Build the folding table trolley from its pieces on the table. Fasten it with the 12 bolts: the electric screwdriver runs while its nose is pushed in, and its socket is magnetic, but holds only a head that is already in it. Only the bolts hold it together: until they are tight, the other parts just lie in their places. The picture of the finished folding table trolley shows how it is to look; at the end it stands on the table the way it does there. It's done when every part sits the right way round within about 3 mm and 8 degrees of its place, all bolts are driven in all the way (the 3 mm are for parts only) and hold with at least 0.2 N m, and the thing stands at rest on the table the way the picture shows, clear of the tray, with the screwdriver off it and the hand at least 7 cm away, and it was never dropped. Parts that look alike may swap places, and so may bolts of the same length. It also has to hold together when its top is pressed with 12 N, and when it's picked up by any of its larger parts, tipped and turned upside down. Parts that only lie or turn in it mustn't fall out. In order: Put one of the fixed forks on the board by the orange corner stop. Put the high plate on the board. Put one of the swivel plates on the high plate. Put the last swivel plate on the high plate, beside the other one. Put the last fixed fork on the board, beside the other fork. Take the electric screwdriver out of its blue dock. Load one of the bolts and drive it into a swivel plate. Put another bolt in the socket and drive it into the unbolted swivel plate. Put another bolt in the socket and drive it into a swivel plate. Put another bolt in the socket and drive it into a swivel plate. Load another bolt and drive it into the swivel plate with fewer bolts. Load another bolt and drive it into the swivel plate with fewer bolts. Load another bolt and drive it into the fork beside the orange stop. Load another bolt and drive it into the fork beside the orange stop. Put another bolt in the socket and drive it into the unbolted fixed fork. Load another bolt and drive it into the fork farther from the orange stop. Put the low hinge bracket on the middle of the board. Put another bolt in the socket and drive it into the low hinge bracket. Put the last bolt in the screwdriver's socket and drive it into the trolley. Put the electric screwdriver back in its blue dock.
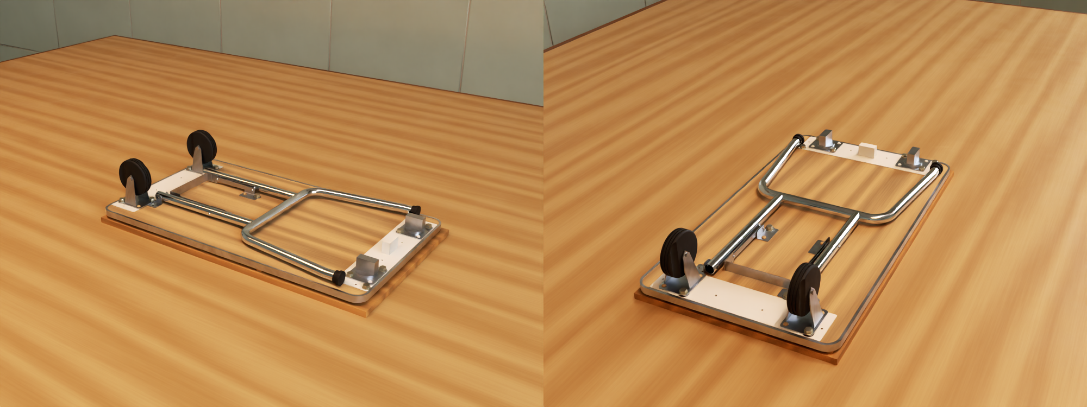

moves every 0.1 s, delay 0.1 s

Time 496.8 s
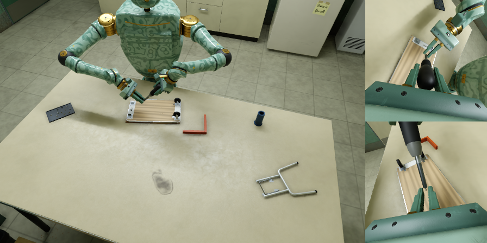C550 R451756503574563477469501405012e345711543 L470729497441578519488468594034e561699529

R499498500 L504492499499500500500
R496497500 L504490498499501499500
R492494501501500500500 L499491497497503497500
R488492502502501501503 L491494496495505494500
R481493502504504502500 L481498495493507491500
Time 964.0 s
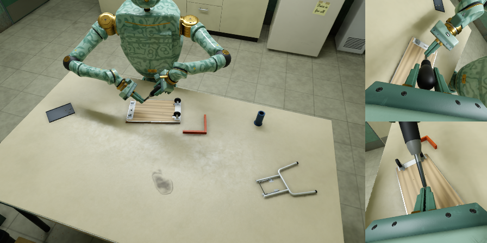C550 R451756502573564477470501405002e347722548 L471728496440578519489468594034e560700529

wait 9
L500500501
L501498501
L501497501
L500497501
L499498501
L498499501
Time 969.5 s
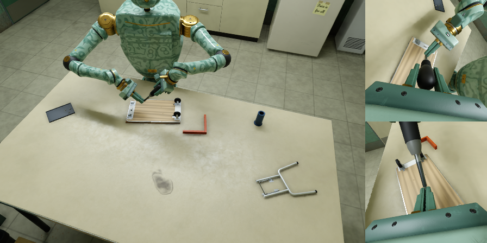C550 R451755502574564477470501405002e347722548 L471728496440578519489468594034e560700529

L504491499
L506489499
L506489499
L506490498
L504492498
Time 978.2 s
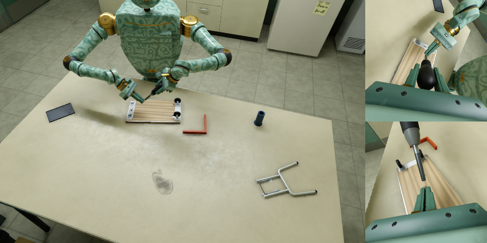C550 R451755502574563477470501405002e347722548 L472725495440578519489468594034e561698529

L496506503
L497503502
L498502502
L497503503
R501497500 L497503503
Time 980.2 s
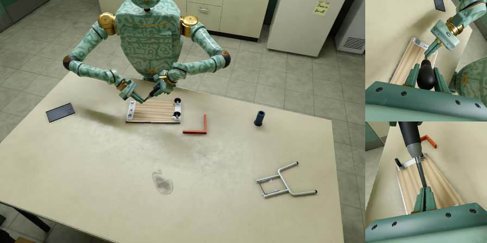C550 R450756502573565477469501405003e347722548 L470730496440578518488469594034e560701528

L502496500
L502497501
L500499501
hold
hold
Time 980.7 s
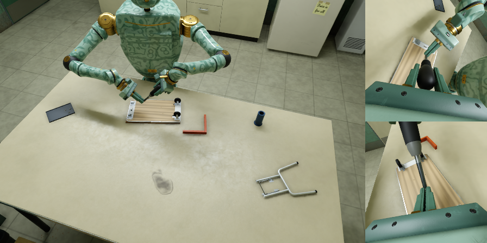C550 R451756502573564477470501405002e347722548 L470728496440578519489469594034e560701529

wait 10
R501499501500500499510
hold
hold
hold
hold
hold
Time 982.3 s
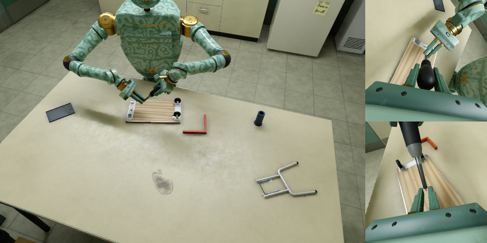C550 R451755502574563477470501405012e347722548 L470729496440578519489468594034e560701529

hold
hold
hold
R500499500
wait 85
L501498501
L502497500
L503495499
R498498502 L506492499
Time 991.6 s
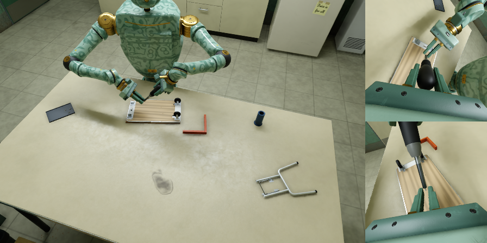C550 R451755502574563477470501405012e347722548 L471728496440578519489468594034e560701529

R496496503 L510489500499501498500
R491494504501501501500 L513489503496503496500
R485493504502502501500 L515491507494506494500
R479493505505504501500 L516495511493508491500
R474495504508507502500 L517497513492509489500
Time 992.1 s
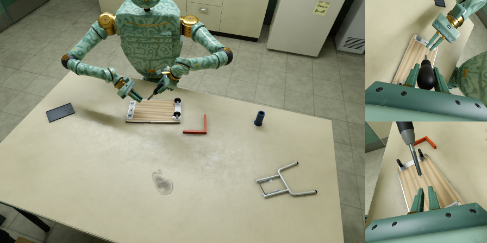C550 R447753503573564477468502405012e344720550 L476724497445582517491474596034e563696530

R471499502510509503500 L518498514491510488500
R469502500512511503500 L518499515490511487500
R468504499513511504500 L517499516491511487500
R469505499513511504500 L516498516492511487500
R468505499513512504500 L516497515493511487500
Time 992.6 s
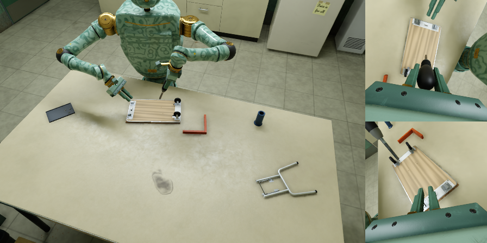C550 R431753504566572478452518414012e336715556 L486724504468594511506491599034e566689531

R468504500512513504500 L516498515494511486500
R468503501511513504500 L515498514494511487500
R468503501512513504500 L514499513495510488500
R469504501511513504500 L511501510496508491500
R468504502511514505500 L508503507497506493500
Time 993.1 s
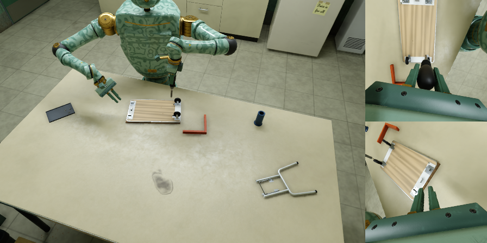C550 R414755504556581481432531434012e331710562 L494724512493600503524499597034e566682532

R468504503511514505500 L504504504
R468504502510514505500 L501503503
R469503501509514505500
R469502501509514505500 L500500501
R468502501509515505500
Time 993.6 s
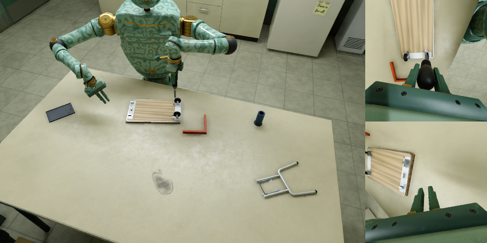C550 R397758504544589484415535461012e327706567 L496726514499600501529500596034e566682532

R467503501509515505500 L500499500500501499500
R467503502508515505500
R468503502507515506500
R469503502507515506500
R469503502507516506500e497492505
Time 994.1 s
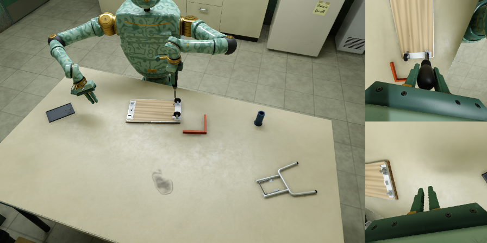C550 R380759505531594488405530492012e325702572 L496726514500600501530499595034e565681532

R468502503506516506500
R468501503506515506500
R468502503506516506500
R469503501505516506500
R469503501504516507500
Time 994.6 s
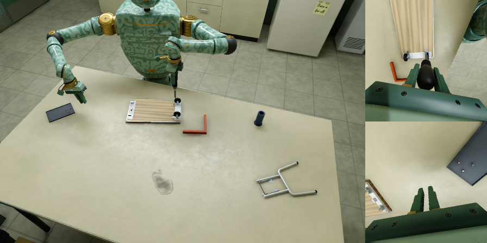C550 R363761506518598493405519524012e323699575 L496726514500600501530499595034e565681532

R468503501504516507500
R468503501504516507500
R469503501504515506500
R472505501503514506500
R478509501502511505500
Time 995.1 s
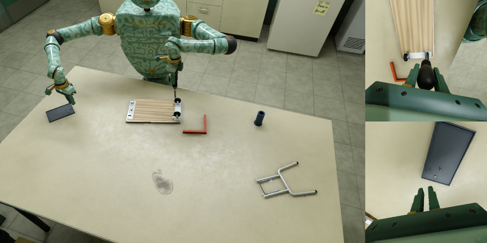C550 R345763506505600497415506552012e323699576 L496726514500600501530499595034e565681532

R485511501501507504500
R491511501501504502500
R496509500
R500506500
hold
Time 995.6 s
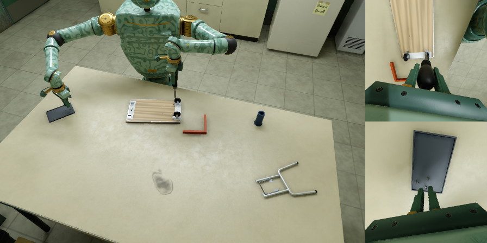C550 R338768506499600499422500562012e323700575 L496726514500600501530499595034e565681532

hold
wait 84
R500500501
R501502500 L500501500
R501504500500501500500 L500504500
R501508501 L501509500
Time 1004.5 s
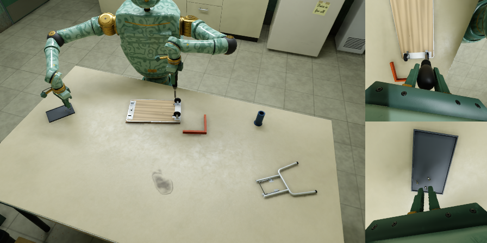C550 R339769505499600499422500562012e323700575 L496726514500600501530499595034e565682532

R501510501 L501513501
R501509500 L500515501
R500507500500501500500 L500515501
R500506500 L500515501
R500504501500500500500 L500514501
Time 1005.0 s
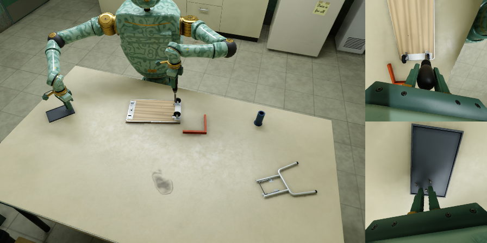C550 R339774505499600500423500563012e324702574 L496734514500600501530499595034e566687532

R500502501 L500511501
R500501501500500500497 L500507501
R500500501 L500504501
L500502500
R500499501500500500497 L500500499
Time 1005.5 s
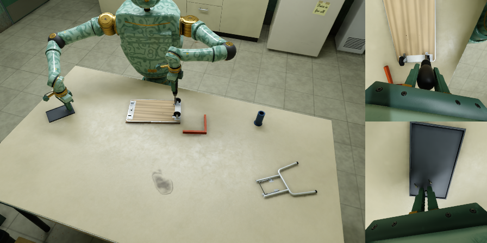C550 R339775506499600500423500563008e324703574 L496740514500600500530500595034e566691532

hold
L502498500
L502498502
L501499503
L500499502
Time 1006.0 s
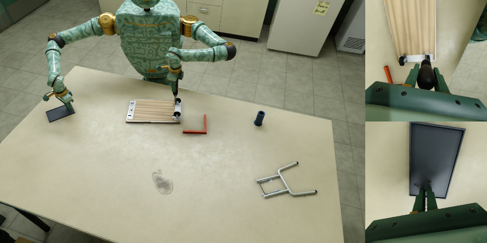C550 R339775506499600500423499563006e324703574 L497740514500600501530499595034e567691532

L499499501
L498499500
L499499499
L500500498
L501500500
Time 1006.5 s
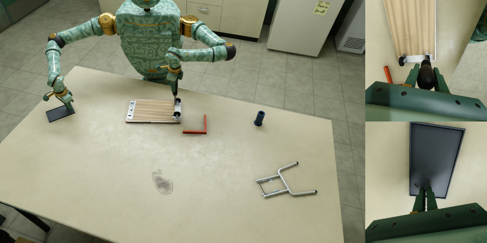C550 R339775506499600500423499563006e324703574 L496740513500600501530499595034e566691532

R500500500 L501500501
hold
L500499501499500500500
hold
hold
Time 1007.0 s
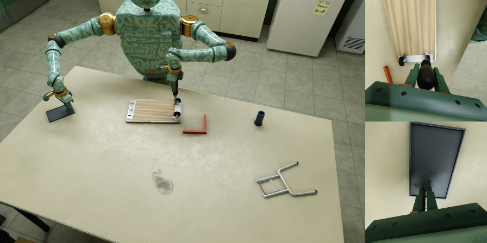C550 R339775506499600500423499563006e324703574 L496741513500600500530500595034e566691532

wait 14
R500499501
R500497501
R498494500
R494493500
R488495500
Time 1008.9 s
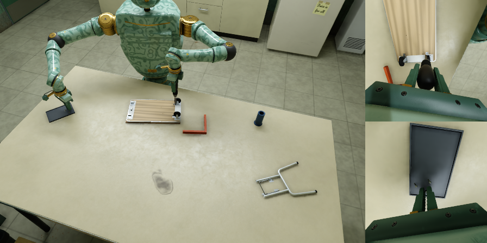C550 R338774506499600500423499563006e324702574 L496741513500600500530500595034e566691532

R480497500
R477499500
R479500499
R484502499
R492504499
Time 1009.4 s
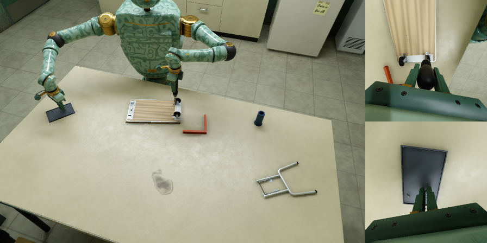C550 R328773505499600500423500563006e323701575 L496741513500600500530500595034e566691532

R498505500
R500504500
R500502501500500500506
hold
hold
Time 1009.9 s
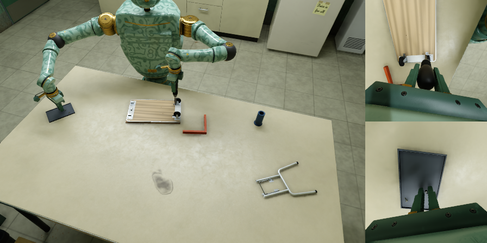C550 R327775505499600500423500563012e324702574 L496741513500600500530500595034e566691532

hold
R500499500
R500498500
R500495501
R500492502
R501489503500500500497
R504489505500500500508
